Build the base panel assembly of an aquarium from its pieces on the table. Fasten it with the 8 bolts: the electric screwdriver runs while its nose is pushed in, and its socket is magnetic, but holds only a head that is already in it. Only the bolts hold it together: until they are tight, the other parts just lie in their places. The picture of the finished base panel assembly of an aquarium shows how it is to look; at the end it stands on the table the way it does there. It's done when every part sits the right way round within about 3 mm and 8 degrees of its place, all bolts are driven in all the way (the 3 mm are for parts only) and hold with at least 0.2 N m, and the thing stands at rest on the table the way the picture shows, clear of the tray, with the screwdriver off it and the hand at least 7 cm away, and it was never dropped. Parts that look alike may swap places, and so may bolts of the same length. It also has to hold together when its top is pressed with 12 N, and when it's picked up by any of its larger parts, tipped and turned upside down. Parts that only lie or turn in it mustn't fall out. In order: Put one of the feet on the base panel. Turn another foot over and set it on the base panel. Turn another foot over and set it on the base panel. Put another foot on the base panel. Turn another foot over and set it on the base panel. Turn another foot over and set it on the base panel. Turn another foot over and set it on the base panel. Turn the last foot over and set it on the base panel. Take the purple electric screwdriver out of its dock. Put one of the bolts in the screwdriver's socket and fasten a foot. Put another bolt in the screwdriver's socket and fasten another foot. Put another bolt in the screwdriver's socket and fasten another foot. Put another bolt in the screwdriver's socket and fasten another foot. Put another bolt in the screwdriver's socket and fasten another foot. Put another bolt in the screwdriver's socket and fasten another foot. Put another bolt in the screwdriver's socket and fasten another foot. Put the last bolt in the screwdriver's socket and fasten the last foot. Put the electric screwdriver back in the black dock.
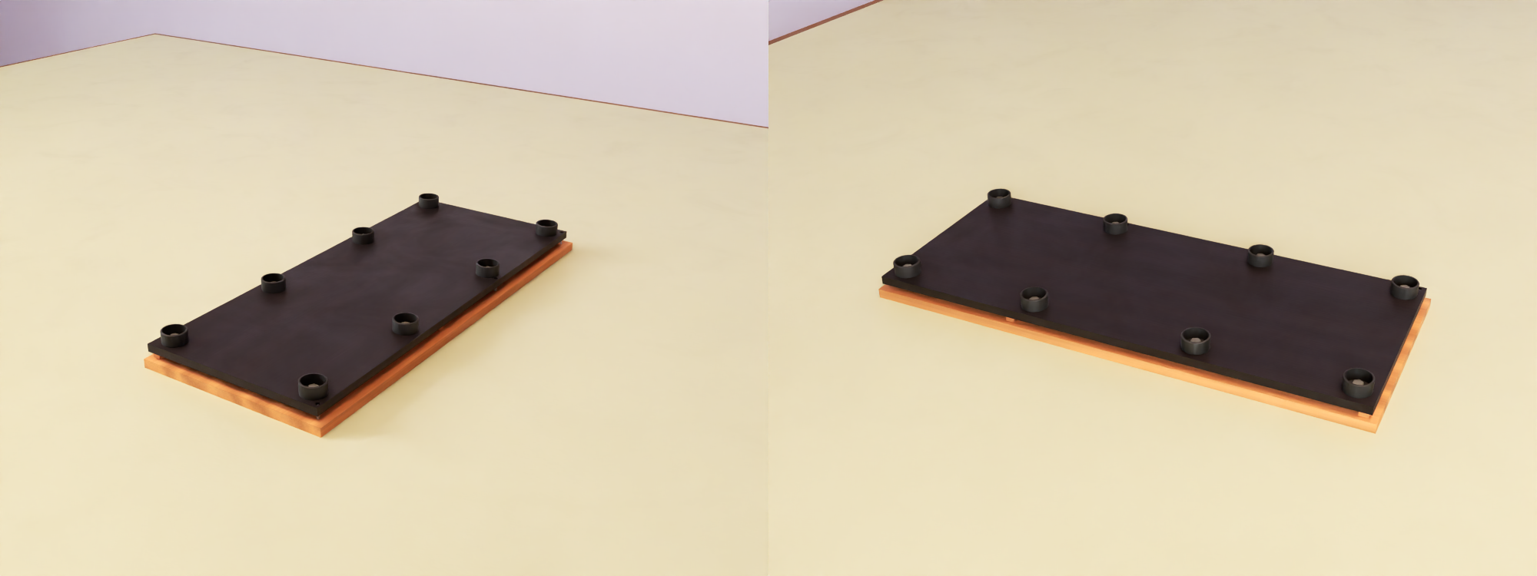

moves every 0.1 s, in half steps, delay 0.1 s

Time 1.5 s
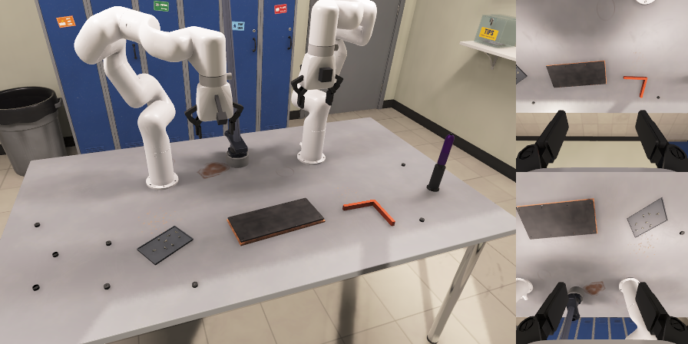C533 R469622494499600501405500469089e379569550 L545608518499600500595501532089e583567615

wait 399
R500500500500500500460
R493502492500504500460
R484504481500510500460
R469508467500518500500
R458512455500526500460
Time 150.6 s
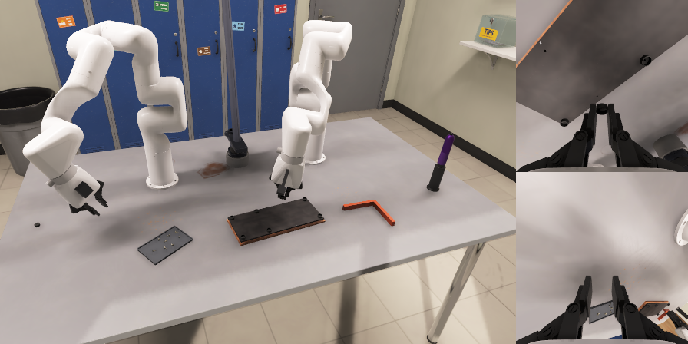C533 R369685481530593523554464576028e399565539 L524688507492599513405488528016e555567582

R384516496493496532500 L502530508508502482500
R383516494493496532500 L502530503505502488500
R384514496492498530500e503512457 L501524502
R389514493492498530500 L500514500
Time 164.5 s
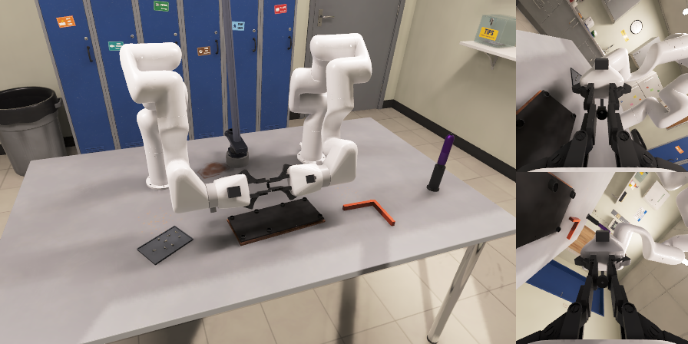C533 R506665486595500532482418554026e426574519 L513665488405500468482418554016e562574564

R480502493 L519502505501500497500
R465504488499500505500 L529504506503500494500
R453504483495500512500 L534508506504498486500
R449504484492500521500 L530514503506498478500
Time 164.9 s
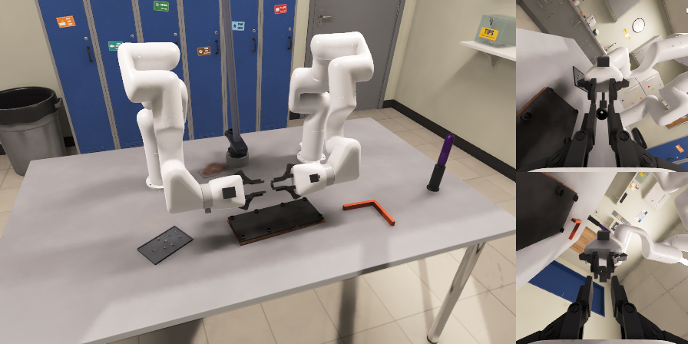C533 R501666485595502532484418555026e425574519 L517666490405503467479418553016e563574565

R447508489489500529500 L521518500506498471500
R447508489488500535500 L517522497509498464500
R450510490489498537500 L516524495510498462500
R450510490487498538500 L512522493510496462500
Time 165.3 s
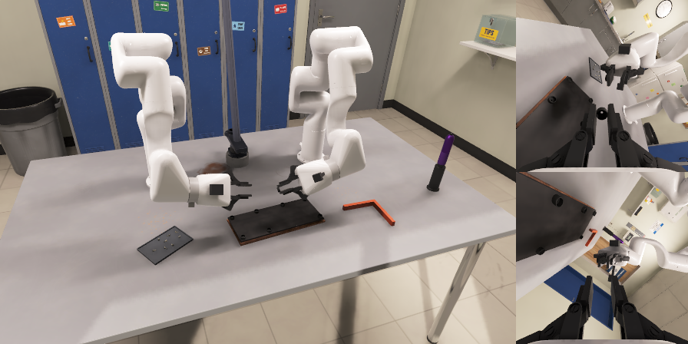C533 R490667482592524531501420560026e418569527 L522670489409525467461422548016e563570572

R449510493487498538500 L512524493510496462500
R450508490486500536500 L510524494509496460500
R449510488485500539500 L514524492509496460500
R449510488485500539500 L512522493509496460500
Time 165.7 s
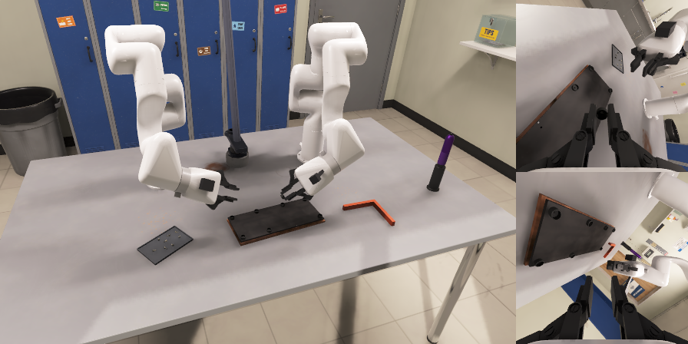C533 R479669481583549528520428567026e411565537 L525675488420550467440432542016e562568579

R449508488487500538500 L513522495510496462500
R450510490487500538500 L513522495510498462500
R452510489487498538500 L514524496510498462500
R449510488487498538500 L513522495509496460500
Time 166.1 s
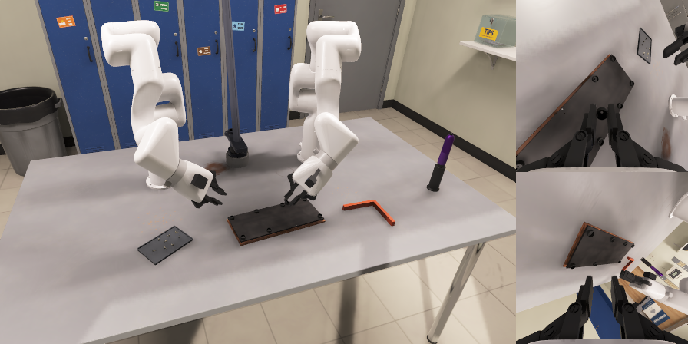C533 R469671478567571522537443573026e405564546 L528679487437572470423448537016e560567582

R446510487488500539500 L513522495509496460500
R447508489485500539500 L513522495507496461500
R449508488487500538500 L514524496508496463500
R447508489487500538500 L511522496507496461500
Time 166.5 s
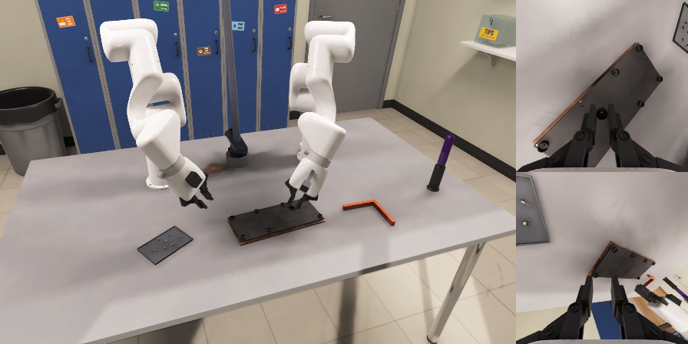C533 R458672476545588515550461577026e402564553 L532684485460588473410469532016e558567582

R447508489488498539500 L515524494507496461500
R447508489487498538500 L513526495508498465500
R451506487487500538500 L514530496508498470500
R453506491490500534500 L509532499505498476500
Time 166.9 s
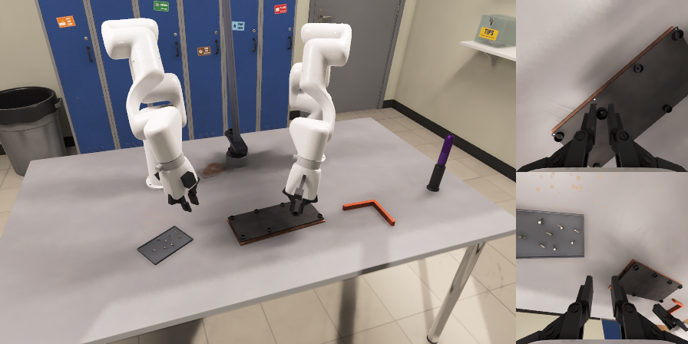C533 R447674473521598507557482580026e402564557 L534689484485596477405492529016e554568579

R461504493489500529500 L507534500504498484500
R470504497494500522500 L503530501
R483502498496500514500 L502518499499500498500
L499510503
